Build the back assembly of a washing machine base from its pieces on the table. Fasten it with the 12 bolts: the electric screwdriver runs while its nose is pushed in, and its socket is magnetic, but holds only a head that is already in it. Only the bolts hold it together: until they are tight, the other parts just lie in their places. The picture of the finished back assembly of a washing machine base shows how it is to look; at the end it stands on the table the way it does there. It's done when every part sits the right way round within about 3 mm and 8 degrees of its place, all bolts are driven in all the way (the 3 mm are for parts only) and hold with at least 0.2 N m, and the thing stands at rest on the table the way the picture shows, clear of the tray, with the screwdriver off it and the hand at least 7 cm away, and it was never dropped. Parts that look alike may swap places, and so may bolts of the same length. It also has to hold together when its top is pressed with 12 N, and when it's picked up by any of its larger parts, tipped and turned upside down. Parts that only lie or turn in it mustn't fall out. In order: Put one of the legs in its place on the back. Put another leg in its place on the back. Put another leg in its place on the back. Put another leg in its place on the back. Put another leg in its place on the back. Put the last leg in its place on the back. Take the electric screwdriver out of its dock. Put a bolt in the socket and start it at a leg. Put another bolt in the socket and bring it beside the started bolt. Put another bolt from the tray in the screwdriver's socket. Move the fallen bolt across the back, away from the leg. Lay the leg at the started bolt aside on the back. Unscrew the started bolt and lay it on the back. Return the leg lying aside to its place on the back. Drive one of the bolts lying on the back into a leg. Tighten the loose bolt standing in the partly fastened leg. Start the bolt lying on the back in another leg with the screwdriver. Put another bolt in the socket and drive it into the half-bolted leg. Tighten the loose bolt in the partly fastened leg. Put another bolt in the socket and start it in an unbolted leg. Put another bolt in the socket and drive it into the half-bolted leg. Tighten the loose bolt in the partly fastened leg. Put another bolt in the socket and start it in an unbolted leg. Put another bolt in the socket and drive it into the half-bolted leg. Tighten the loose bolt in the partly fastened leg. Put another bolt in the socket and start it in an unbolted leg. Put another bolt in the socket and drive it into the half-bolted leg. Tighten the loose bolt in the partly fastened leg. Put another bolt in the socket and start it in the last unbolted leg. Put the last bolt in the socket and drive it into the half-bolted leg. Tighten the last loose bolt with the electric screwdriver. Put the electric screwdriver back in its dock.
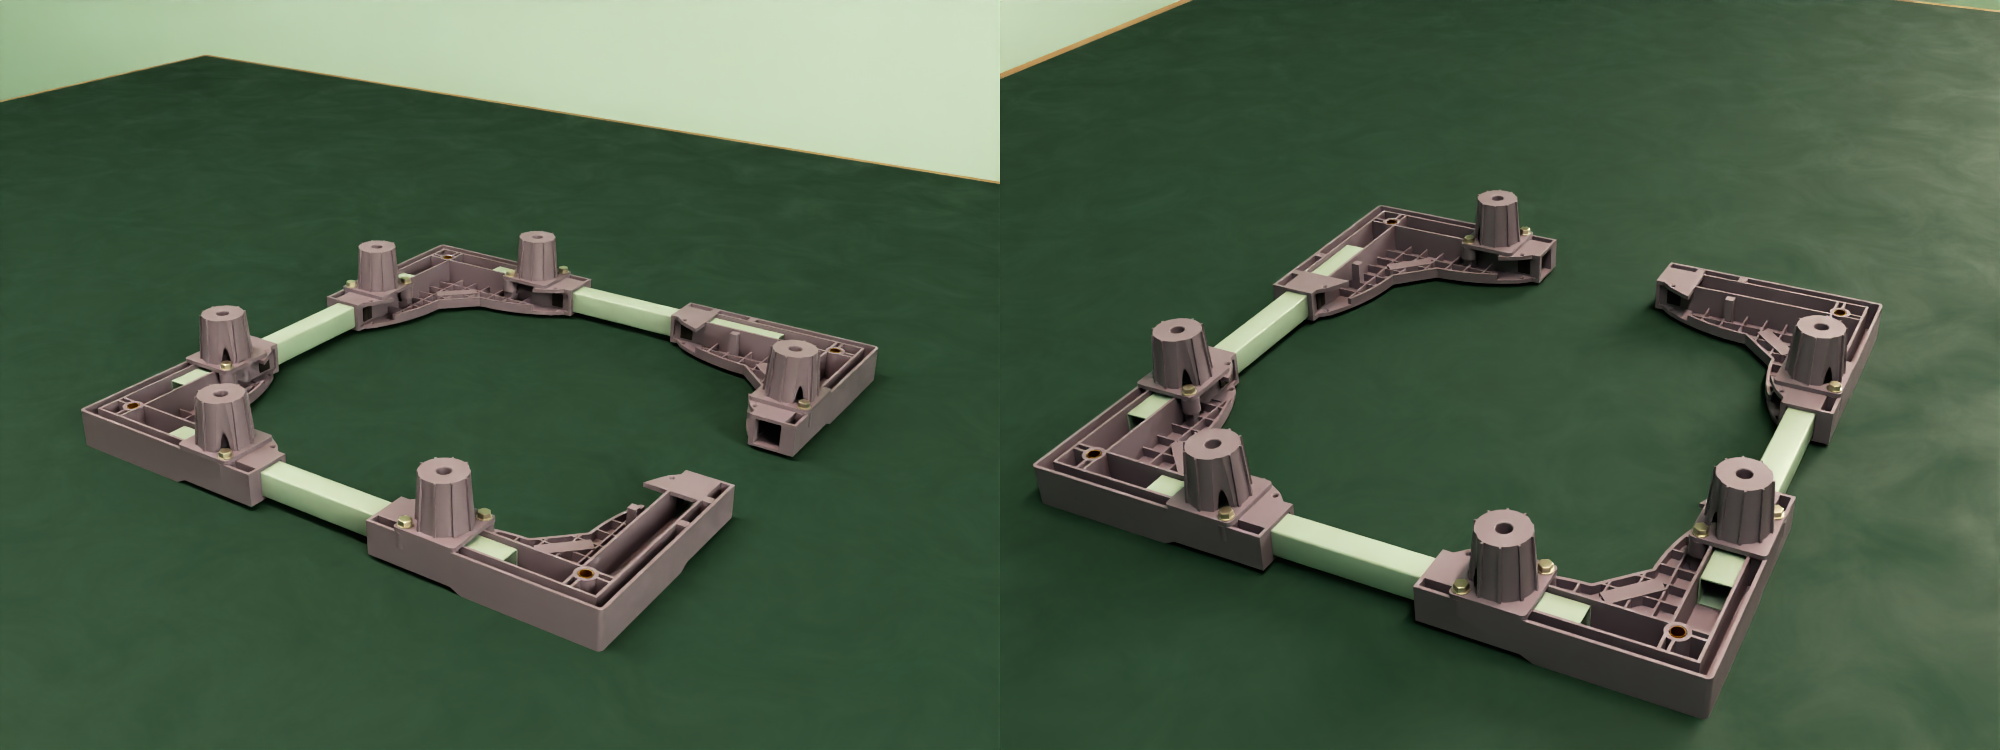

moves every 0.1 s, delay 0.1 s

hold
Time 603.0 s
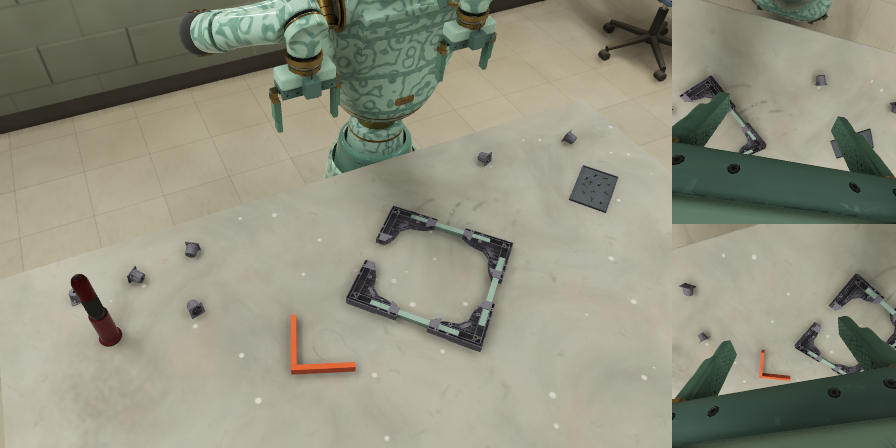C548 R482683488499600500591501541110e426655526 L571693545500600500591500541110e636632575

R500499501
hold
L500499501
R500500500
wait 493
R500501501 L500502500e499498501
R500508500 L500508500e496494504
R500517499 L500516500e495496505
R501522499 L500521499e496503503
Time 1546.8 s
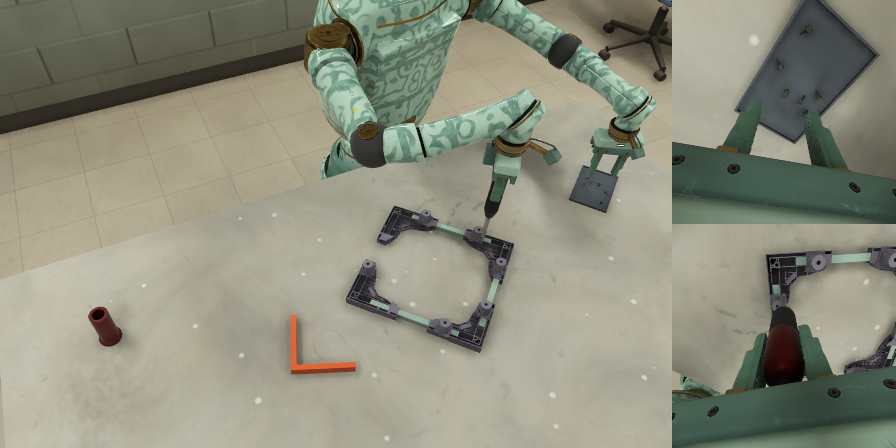C548 R584722474499600501476501403031e515687475 L673760531500600500401500513046e652711599

R499503501
R499503501
R499503501
R500504501
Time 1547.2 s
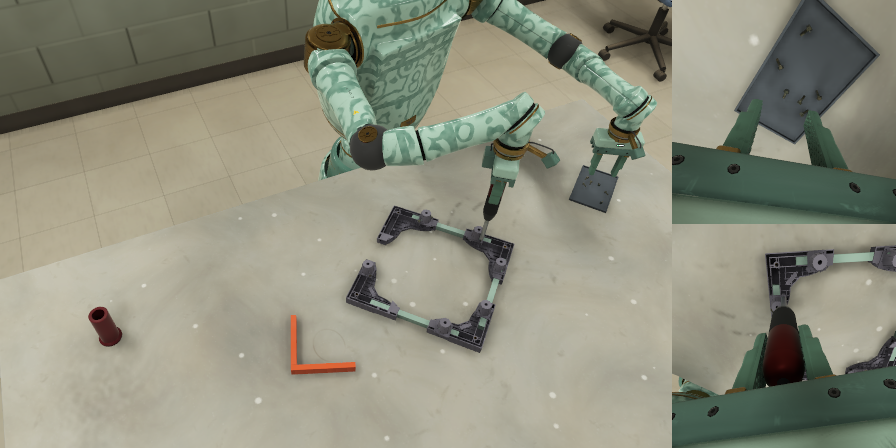C548 R584724475499600501476501403031e515688475 L673760531500600500401500513046e652711599

R500504500
R500502500
R499498501
hold
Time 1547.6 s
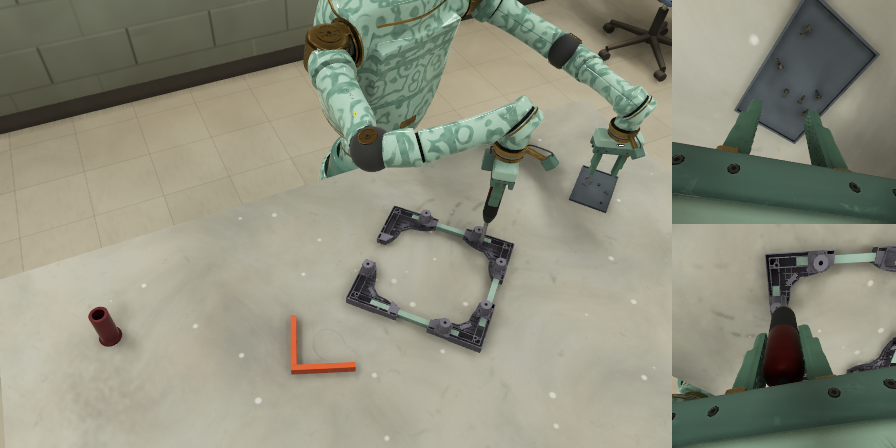C548 R584725474499600501476501403031e515690475 L673760531500600500401500513046e652711599

hold
hold
hold
hold
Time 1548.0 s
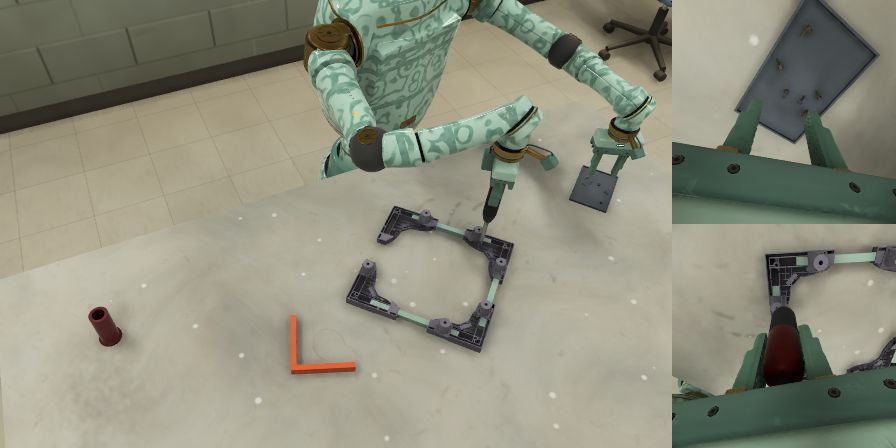C548 R584725475499600501476501403031e515690475 L673760531500600500401500513046e652711599

hold
hold
hold
hold
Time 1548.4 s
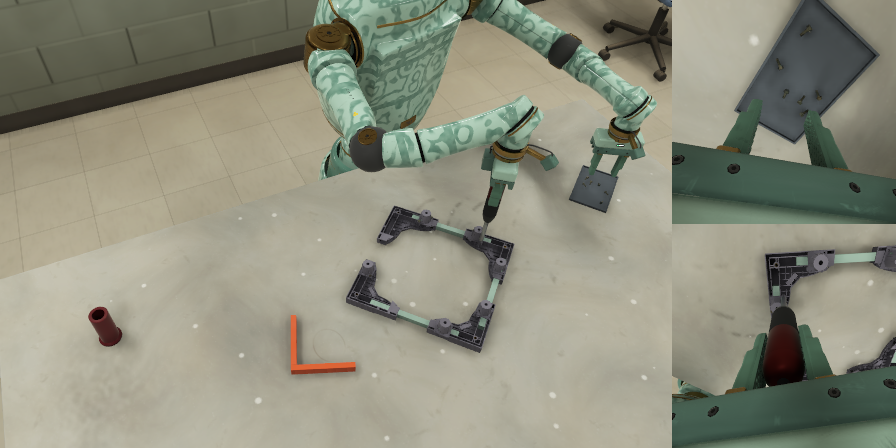C548 R584725475499600501476501403031e515690475 L673760531500600500401500513046e652711599

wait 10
R500499500
R501499500
R500499501
R499500502
hold
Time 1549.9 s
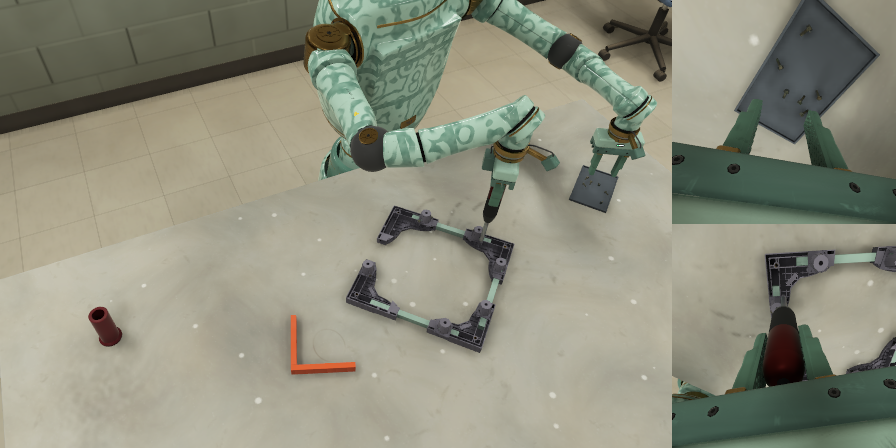C548 R584725475499600501476500403031e515689475 L673760531500600500401500513046e652711599

R499499500
hold
hold
hold
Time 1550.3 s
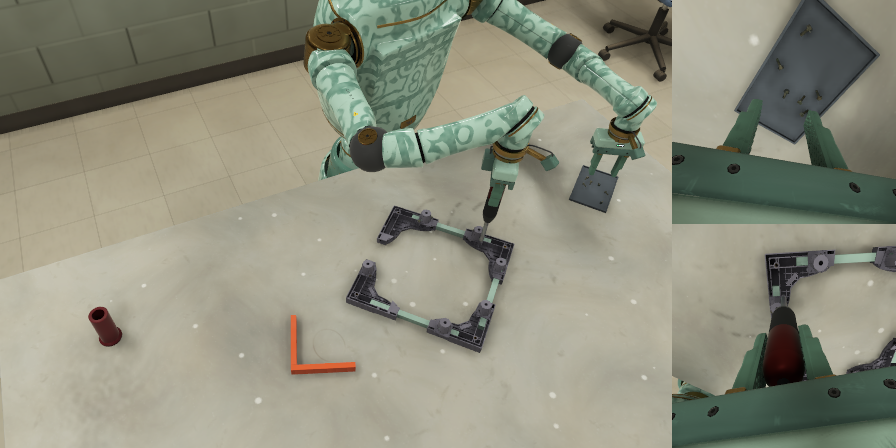C548 R584725474499600501476501403031e515690475 L673760531500600500401500513046e652711599

hold
R500499501
hold
hold
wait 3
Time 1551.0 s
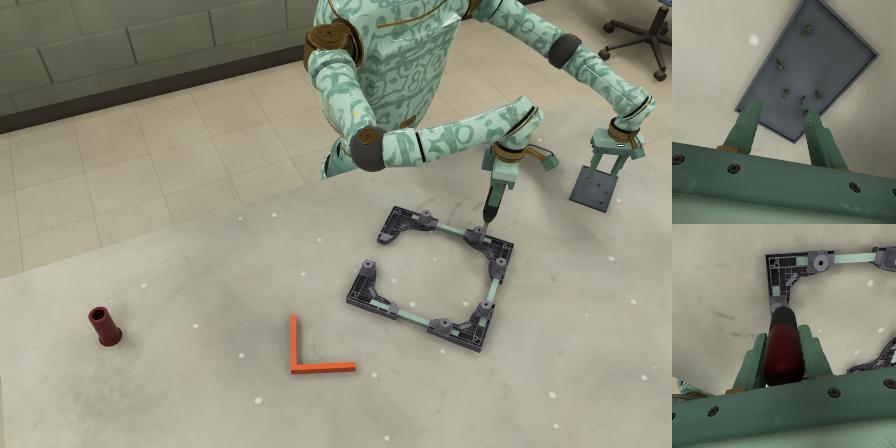C548 R584725475499600501476500403031e515690475 L673760531500600500401500513046e652711599

hold
hold
Re496488498
hold
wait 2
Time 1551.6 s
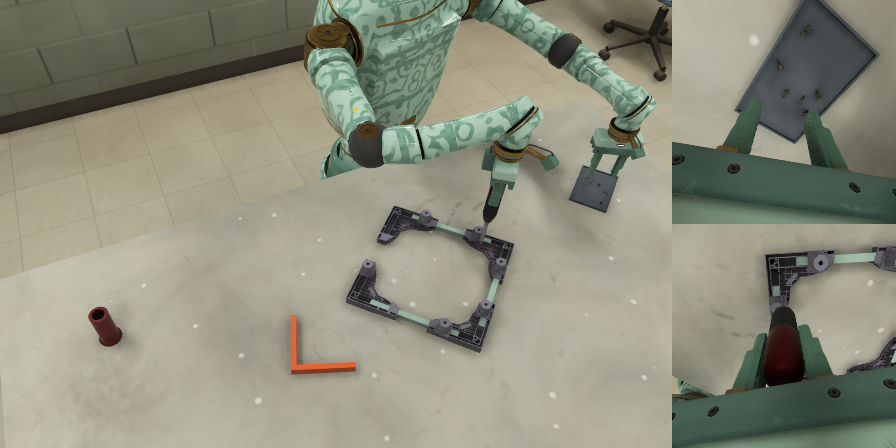C548 R584725475499600501476501403031e514687474 L673760531500600500401500513046e652711599

hold
hold
hold
hold
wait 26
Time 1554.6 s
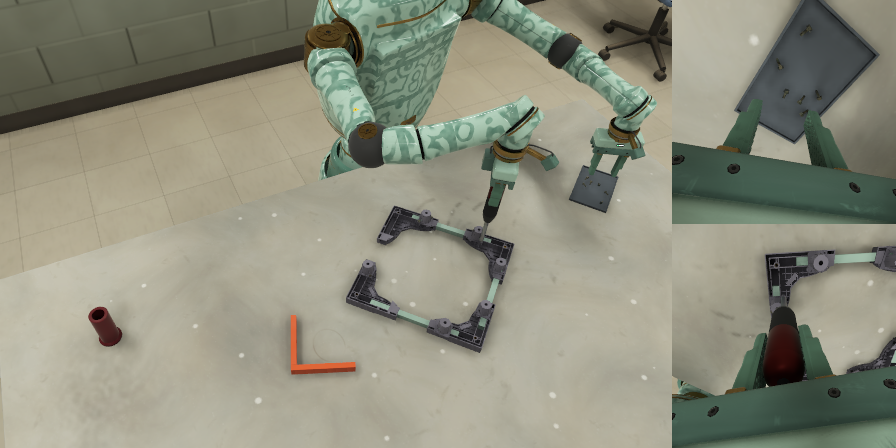C548 R584725475499600501476500403031e514687474 L673760531500600500401500513046e652711599

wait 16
L500500500500501500462
R499500500 L500502500500503500500
R499501500 L500504501500505500500
R499503501 L500506501500507500500
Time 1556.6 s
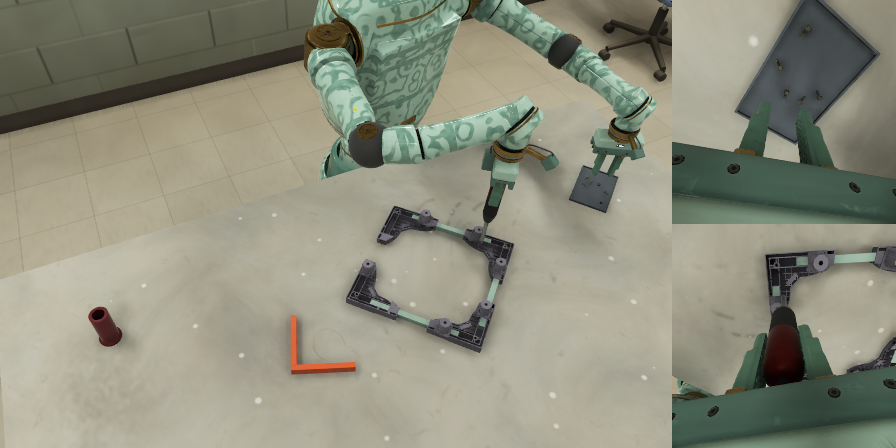C548 R584725474499600501476501403031e514687474 L673760531500600500401500515013e652711599

R499504501 L500508500500507500500
R500504500 L500509500500506500500
L500509500
L499507500
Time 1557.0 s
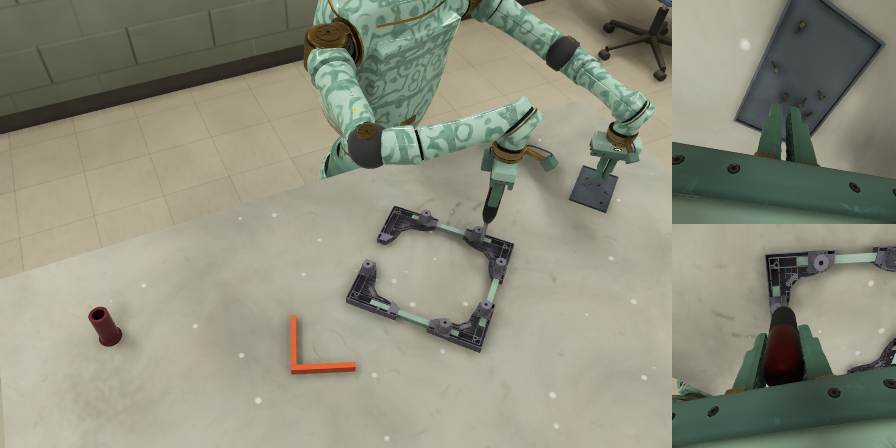C548 R584726474499600501476501403031e514687474 L673764531500600500403500525007e651713599

L499506500500501500500
R499503501 L499504500
R499504501 L500503499
L500503500
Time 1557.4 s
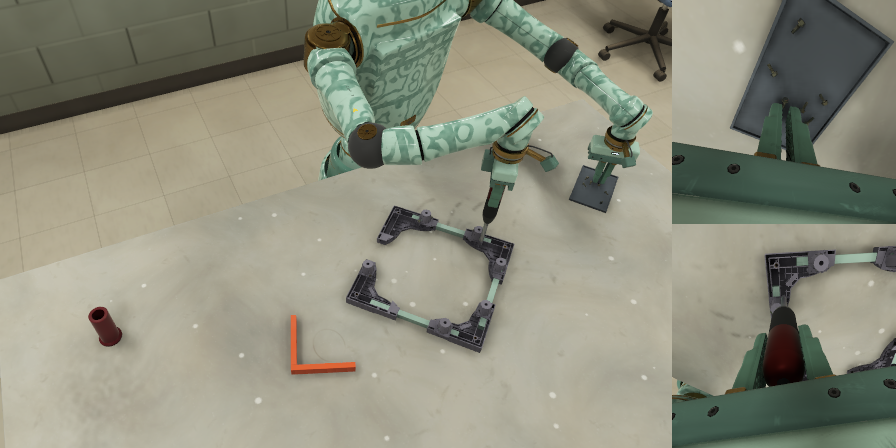C548 R584726475499600501476500403031e514687474 L673767531500600500404500527007e650714599

L500502500
hold
hold
L500500500500500500493
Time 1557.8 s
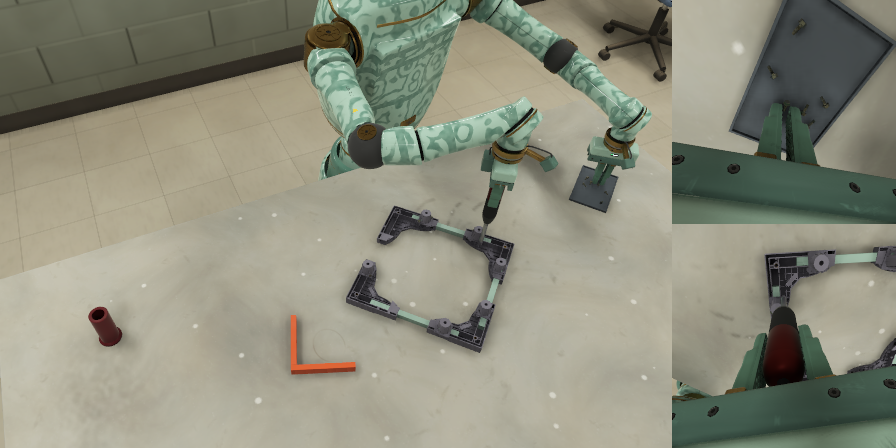C548 R584726475499600500476500403031e514687474 L673768531500600500404500526007e650715599

hold
hold
hold
hold
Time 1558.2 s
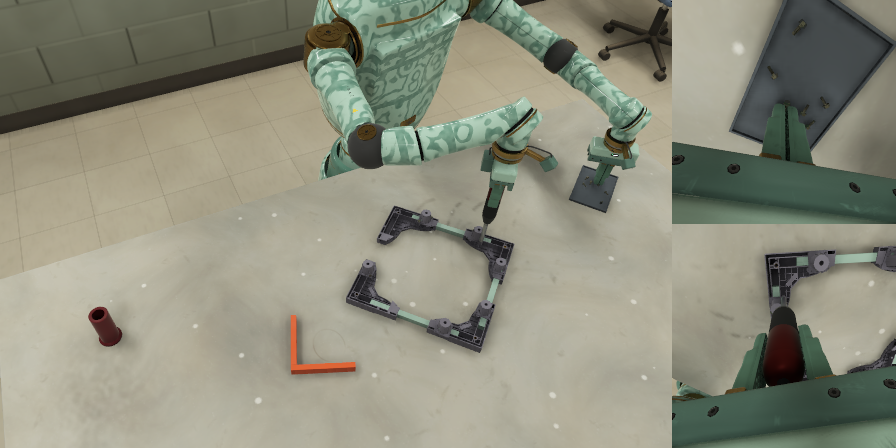C548 R584726475499600500476500403031e514687474 L673768531500600500404500526001e650715598

hold
R500503501
hold
hold
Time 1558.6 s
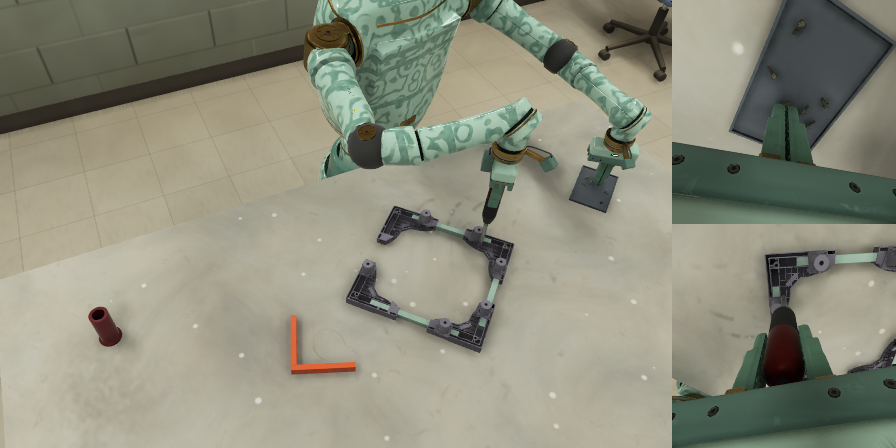C548 R584727475499600500476500403031e514688474 L673768531500600500404500526001e650715598

hold
L500498500
R499503500 L500495501
L500491501
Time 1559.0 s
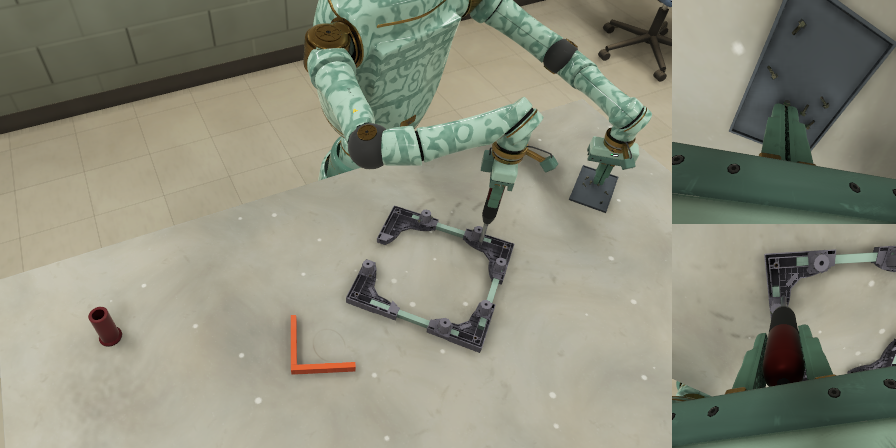C548 R584727475499600500476500403031e514688474 L673768531500600500404500526001e650715598

L500486500
L500481499
L500479500
L500481500
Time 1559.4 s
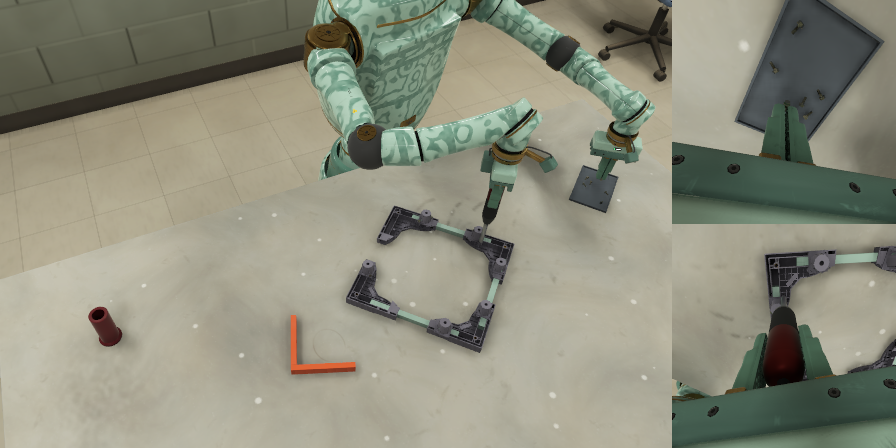C548 R584727475499600501476500403031e514688474 L673762531500600500404500526001e652712599

L500486501
L500491501
hold
hold
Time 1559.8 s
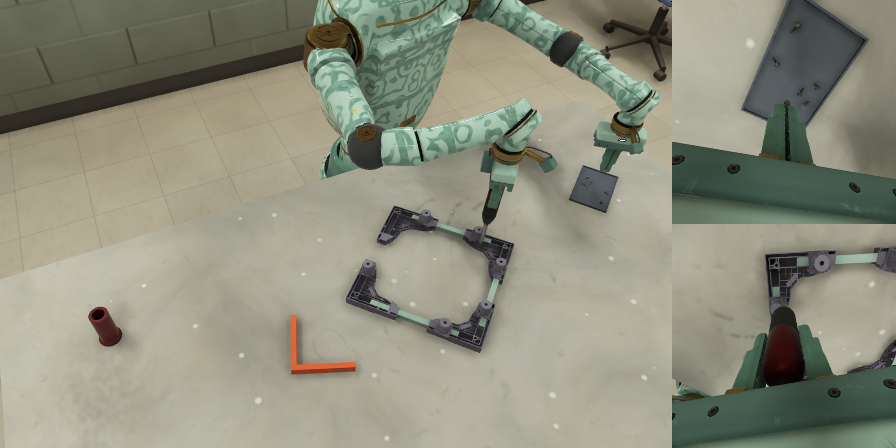C548 R584727475500600501476500403031e514688474 L673756531500600500404500526001e653709599

R500503501
hold
hold
L500499500
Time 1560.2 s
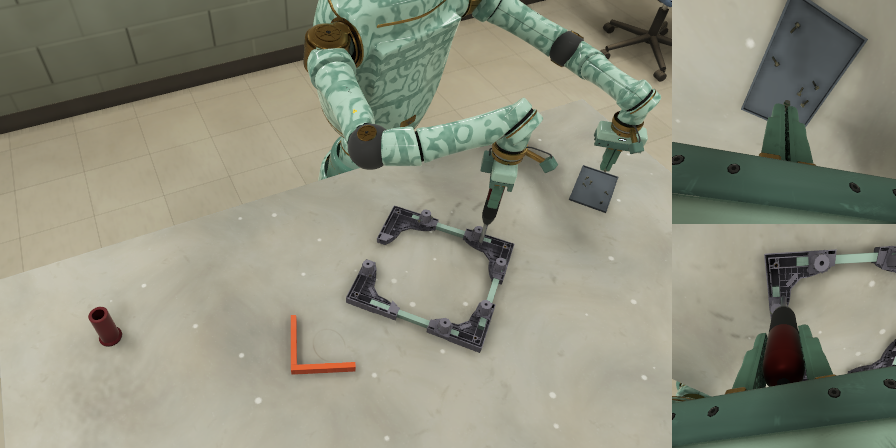C548 R584727475499600500476500403031e514688474 L673755531500600500404500526001e653709599

hold
hold
hold
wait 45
R499501500
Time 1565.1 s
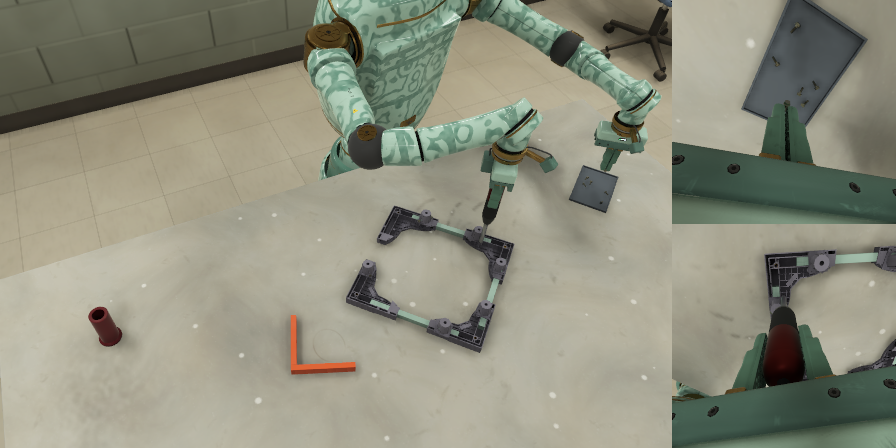C548 R584727475499600500476500403031e514688474 L673755531500600500404500526001e653709599

R499499500
R499499497503500500500
R498501492506500499500
R498502488510500498500
